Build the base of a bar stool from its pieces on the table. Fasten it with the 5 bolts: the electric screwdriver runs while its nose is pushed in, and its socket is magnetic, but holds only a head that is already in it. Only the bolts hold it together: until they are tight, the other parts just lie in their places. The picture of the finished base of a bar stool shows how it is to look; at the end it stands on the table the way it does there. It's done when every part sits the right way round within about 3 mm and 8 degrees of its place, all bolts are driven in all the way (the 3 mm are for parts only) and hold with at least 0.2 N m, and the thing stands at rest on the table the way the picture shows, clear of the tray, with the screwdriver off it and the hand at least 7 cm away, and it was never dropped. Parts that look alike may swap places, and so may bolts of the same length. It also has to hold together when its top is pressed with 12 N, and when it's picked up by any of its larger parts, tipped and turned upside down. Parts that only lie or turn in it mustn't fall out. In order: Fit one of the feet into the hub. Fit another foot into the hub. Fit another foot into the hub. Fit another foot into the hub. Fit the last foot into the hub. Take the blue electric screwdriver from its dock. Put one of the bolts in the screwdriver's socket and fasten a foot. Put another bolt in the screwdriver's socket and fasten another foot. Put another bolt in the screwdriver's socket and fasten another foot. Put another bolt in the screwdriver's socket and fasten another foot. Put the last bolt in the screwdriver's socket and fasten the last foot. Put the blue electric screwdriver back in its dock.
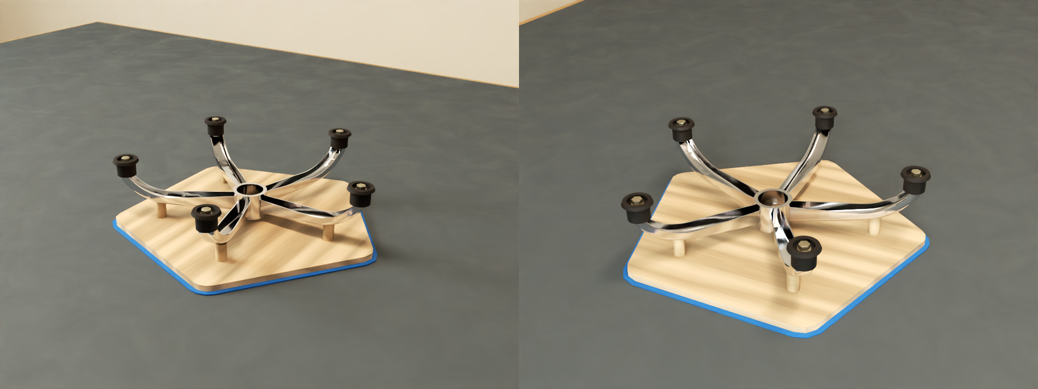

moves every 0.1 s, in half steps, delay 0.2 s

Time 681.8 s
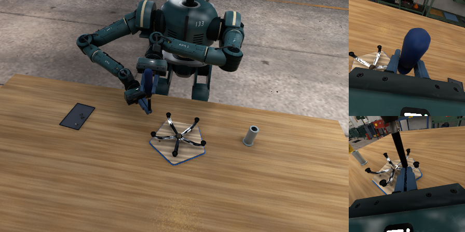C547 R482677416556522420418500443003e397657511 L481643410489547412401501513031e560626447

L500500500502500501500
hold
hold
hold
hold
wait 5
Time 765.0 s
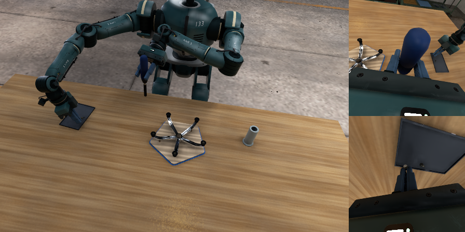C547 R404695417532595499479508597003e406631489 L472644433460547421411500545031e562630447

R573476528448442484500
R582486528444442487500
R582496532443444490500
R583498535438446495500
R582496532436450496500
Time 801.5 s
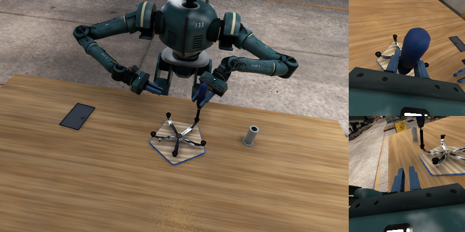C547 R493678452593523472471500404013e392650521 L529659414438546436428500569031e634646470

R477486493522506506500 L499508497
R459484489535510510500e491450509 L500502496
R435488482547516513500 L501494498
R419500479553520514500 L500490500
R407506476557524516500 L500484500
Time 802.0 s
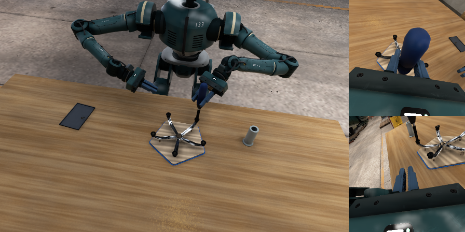C547 R486674450590534472465518408007e390643522 L529658414438547437428499569031e634645470

R404506474556528518500 L501474503
R404510474556532518500 L502472505
R405516472553534519500 L500476504500496500500
R405516472550536520500 L490470506500492500500
R404516474548538521500e504478482 L477466511500488500500
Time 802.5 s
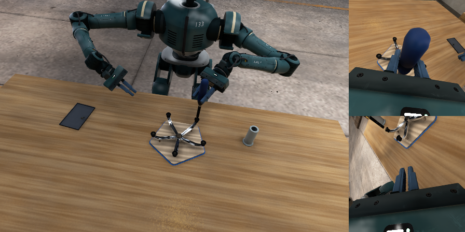C547 R460676443576561476439552440007e389635525 L530653415439546436428499569031e634643469

R406516475545542522500 L464466516498486499500e451494454
R406516475543544521500e508482475 L452472521498482499500
R407516476541546522500 L445478527500480500500
R408512474537548524500 L442476530500480500500
R412522476534550525500 L439482531500482500500
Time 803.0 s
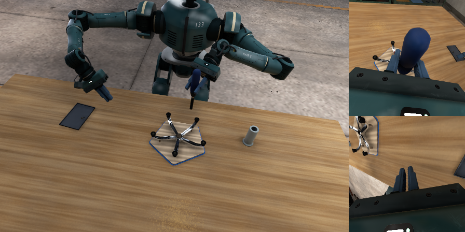C547 R433680436554583482416554494007e390631521 L520645419448546428419500559031e623641460

R414528477530550525500 L441482527500482500500
R424534479526550524500 L442482528500480500500
R437544483524548525500 L442486528500480500500
R459550489518540522500e515496469 L449496522500482500500
R481550493510530516500 L461508517500486500500
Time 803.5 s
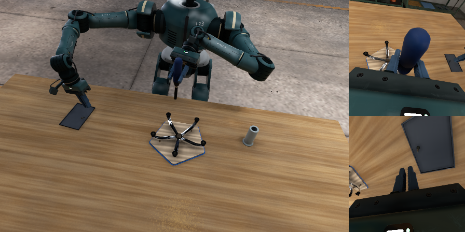C547 R410687430526596490417528549007e393627511 L504640427463547420409500542031e595635447

R494538495506520512500 L474512512500490500500
R496522498504510506500 L486512507500494500500
R500510500 L495510502500496500500
hold
R500502500
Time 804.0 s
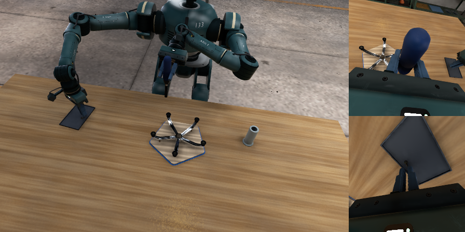C547 R406697429514599495427514567007e396628505 L496642430472547416405500532031e578633445

hold
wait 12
R500502500
R500506496
R500510496
R499510497
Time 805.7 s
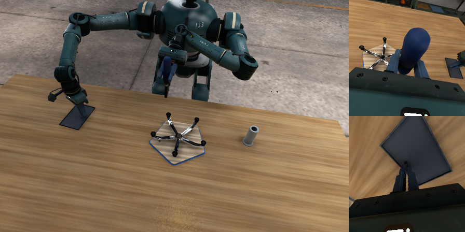C547 R406698429514599495427514567007e396628505 L496643430472547416405501532031e577633445

R498510499
R500508500
R501506498
R501506498
R500504500
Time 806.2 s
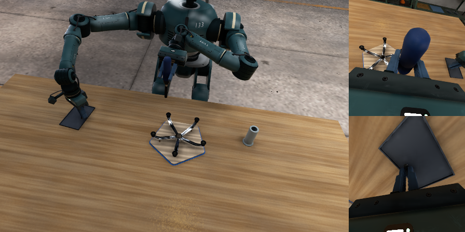C547 R405700428514599495427514567007e396629504 L496643430472547416405501532031e577633445

R497504501
R497506501
R500500500
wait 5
R499500502500500500493
hold
R500500500
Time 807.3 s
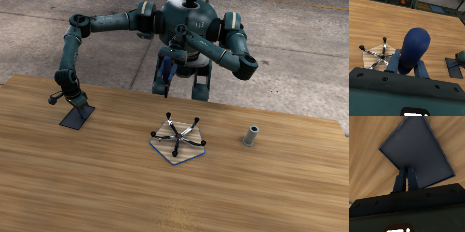C547 R405701428514599495427514567007e396629504 L496643430472547416405501532031e577633445

hold
hold
hold
hold
hold
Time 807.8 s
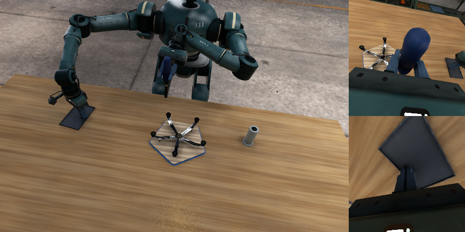C547 R405701428514599495427514567003e396629504 L496643430472547416405501532031e577633445

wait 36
R500498500
R500488500498496499500
R503474499494490499500
R513460500485480495500
R526450501473466492500
R550454506463452489500
R574462511455442487500
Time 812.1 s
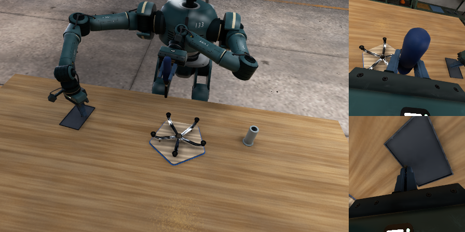C547 R407696428516598490422519560003e395628507 L496643430472547416405500532031e577633445

R592476515447442486500
R602488518445444485500
R609494517443448484500
R609496514443454484500
R607494518442462486500
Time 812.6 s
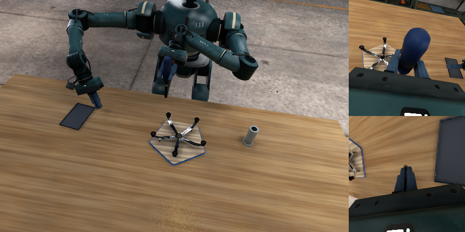C547 R428687431538584462409542500003e389632524 L496643430472547416405501532031e577633445

R606492519442468486500
R607492518442474488500
R606494515445482489500
R591494513455490492500
R576496512463496494500
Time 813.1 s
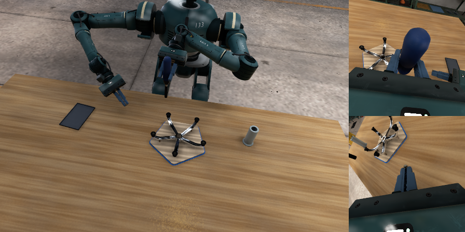C547 R457685435563551442423536447003e388638531 L496643430472547416405501532031e577633445

R571494509465500494500e508546479
R583494506462504495500e515552463
R590494505459510498500
R589486500461512499500
R572488492471514500500
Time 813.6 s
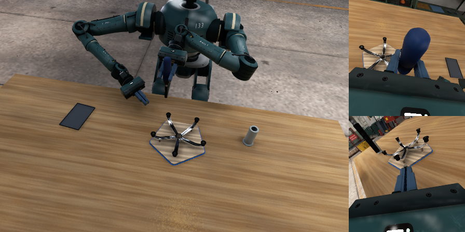C547 R480684438567523430426516435003e390648525 L496643430472547416405501532031e577633445

R547488489482510500500
R528490491488506501500
R513496495
hold
R500500500
